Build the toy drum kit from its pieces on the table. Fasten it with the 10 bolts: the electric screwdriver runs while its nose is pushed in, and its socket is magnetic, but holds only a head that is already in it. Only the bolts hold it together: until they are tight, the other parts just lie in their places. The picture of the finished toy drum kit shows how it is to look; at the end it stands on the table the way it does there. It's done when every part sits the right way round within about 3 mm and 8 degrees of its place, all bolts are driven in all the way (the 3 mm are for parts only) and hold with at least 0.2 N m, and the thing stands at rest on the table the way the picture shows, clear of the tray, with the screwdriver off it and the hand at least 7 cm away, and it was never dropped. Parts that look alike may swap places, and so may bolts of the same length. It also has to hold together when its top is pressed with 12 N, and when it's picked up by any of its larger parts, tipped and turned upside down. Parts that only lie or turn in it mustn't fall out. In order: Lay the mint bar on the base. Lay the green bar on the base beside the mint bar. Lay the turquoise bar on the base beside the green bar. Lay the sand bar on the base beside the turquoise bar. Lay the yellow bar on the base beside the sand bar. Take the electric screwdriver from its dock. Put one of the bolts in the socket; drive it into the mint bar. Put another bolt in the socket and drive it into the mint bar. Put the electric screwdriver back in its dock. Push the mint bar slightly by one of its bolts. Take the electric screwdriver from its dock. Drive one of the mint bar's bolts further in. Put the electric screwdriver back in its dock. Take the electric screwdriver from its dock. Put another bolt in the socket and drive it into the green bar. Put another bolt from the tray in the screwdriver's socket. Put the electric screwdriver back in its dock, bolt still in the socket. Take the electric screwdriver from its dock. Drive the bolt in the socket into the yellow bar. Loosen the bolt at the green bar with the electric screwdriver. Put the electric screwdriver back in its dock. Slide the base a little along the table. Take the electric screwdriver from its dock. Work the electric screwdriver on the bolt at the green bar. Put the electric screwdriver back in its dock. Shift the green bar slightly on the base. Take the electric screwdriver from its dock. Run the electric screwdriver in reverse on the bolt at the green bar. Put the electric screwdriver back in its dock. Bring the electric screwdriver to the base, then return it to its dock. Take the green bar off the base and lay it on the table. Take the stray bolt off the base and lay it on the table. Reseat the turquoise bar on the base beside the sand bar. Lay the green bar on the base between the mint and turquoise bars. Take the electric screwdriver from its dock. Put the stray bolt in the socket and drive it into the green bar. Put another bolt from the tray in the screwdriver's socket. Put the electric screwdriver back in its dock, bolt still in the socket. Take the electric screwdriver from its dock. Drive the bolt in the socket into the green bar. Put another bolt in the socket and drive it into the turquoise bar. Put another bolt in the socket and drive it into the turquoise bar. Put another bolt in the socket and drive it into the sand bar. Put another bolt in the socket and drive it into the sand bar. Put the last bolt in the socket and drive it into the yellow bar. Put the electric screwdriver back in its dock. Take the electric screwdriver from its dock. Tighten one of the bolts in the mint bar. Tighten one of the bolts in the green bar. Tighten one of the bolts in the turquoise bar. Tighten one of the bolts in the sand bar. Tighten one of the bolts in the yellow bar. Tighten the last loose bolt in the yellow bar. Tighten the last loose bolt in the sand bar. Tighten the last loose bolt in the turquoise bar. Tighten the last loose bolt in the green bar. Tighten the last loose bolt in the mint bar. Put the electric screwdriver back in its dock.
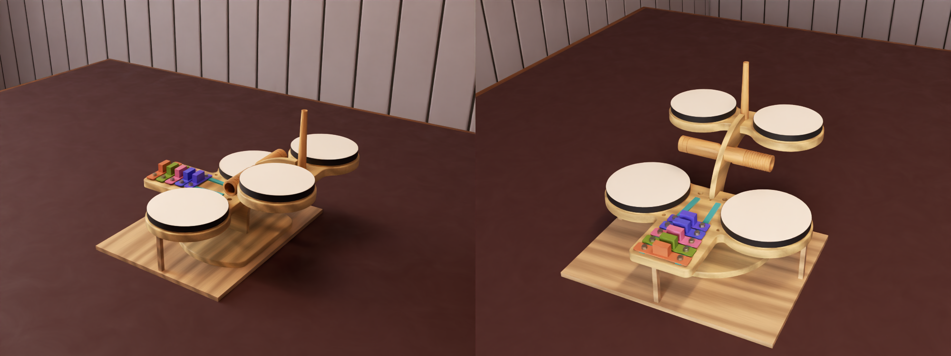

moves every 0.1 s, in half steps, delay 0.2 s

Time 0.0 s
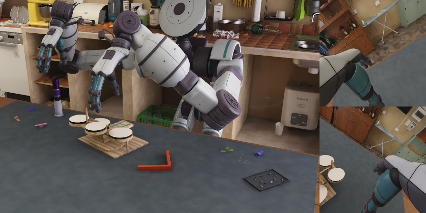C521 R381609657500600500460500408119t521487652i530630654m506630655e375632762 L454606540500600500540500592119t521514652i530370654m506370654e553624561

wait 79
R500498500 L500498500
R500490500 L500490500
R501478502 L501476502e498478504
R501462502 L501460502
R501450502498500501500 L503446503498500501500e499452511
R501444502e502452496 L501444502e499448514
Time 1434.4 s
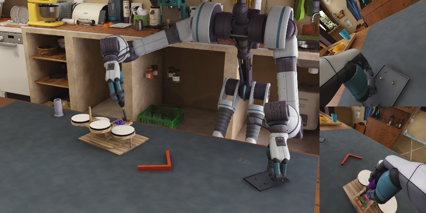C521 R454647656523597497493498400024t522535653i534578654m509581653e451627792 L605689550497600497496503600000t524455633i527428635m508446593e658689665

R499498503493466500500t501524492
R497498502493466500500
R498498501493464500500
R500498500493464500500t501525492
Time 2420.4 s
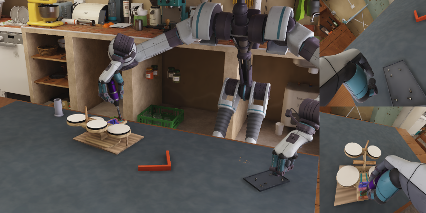C521 R447649659524597501412522458025t522536653i533580654m509582654e451633777 L609678541500600500578500562000t524456634i527428636m509446593e719626626

hold
hold
hold
hold
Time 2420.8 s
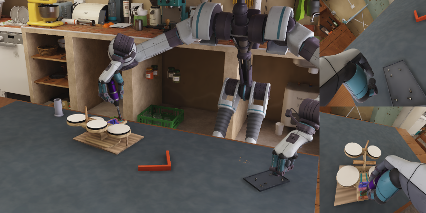C521 R447649659524597501412522458025t522536653i533580654m509582654e451633777 L609678541500600500578500563000t524456634i527428636m509446593e719626626

hold
hold
hold
hold
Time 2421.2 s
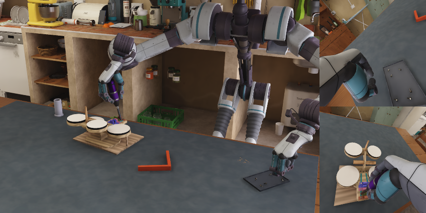C521 R447649659524597501412522458025t522536653i533580654m509582654e451633777 L609678541500600500578500562000t524456634i527428636m509446593e719626626

hold
hold
hold
hold
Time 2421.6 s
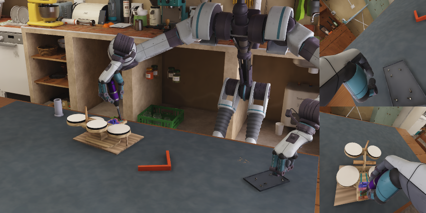C521 R447649659524597501412522458025t522536653i533580654m509582654e451633777 L609678541500600500578500562000t524456634i527428636m509446593e719626626

hold
hold
hold
hold
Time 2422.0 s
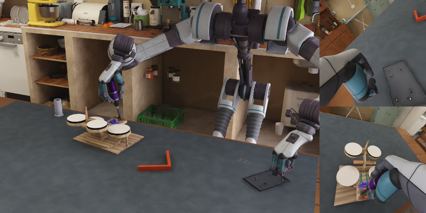C521 R447649659524597501412522458025t522536653i533580654m509582654e451633777 L609678541500600500578500562000t524456634i527428636m509446593e719626626

hold
hold
hold
hold
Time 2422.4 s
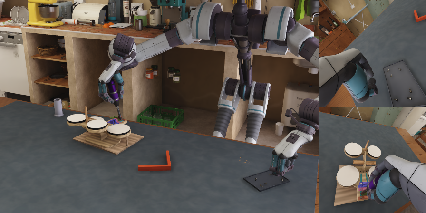C521 R447649659524597501412522458025t522536653i533580654m509582654e451633777 L609678541500600500578500562000t524456634i527428636m509446593e719626626

Ri499487497
hold
Rt501528490i498487496
Rt501528491
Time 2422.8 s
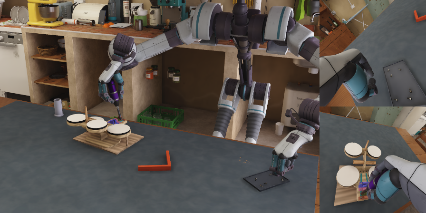C521 R447649659524597501412522458025t522536653i534580654m509582654e451633777 L609678541500600500578500562000t524456634i527428636m509446593e719626626

Rt501527491i498488496
Rt502527491
hold
Ri498489497
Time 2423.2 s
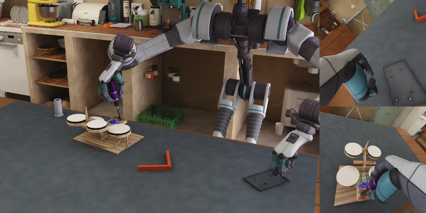C521 R447649659524597501412522458025t521536653i533580654m509582654e451633777 L609678541500600500578500563000t524456634i527428636m509446593e719626626

hold
hold
hold
hold
Rt503526491
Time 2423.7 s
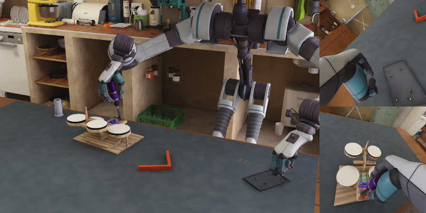C521 R447649659524597501412522458025t521536653i533580654m509582654e451633777 L609678541500600500578500562000t524456634i527428636m509446593e719626626

Rt503526492
hold
hold
hold
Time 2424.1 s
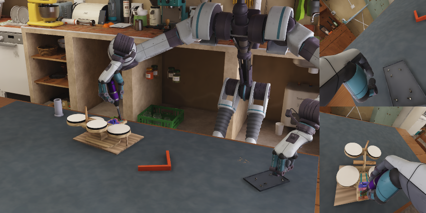C521 R447649659524597501412522458025t522536653i533580654m509582654e451633777 L609678541500600500578500562000t524456634i527428636m509446593e719626626

R500498500m499488495
R500496500
hold
R498494501
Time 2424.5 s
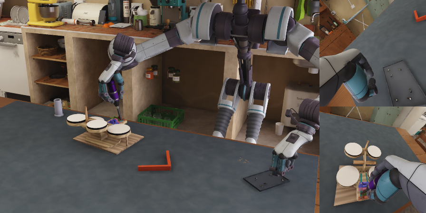C521 R447649659524597501412522458025t522536653i533580654m509582654e451633777 L609678541500600500578500563000t524456634i527428636m509446593e719626626

hold
R498494501
hold
R500496500
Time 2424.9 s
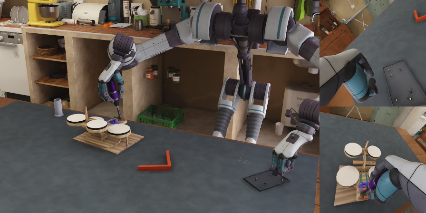C521 R447648659524597501412523458025t522536653i533580654m509582654e451633777 L609678541500600500578500562000t524456634i527428636m509446593e719626626

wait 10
R500500500
R500502500
R502502499
R502500499
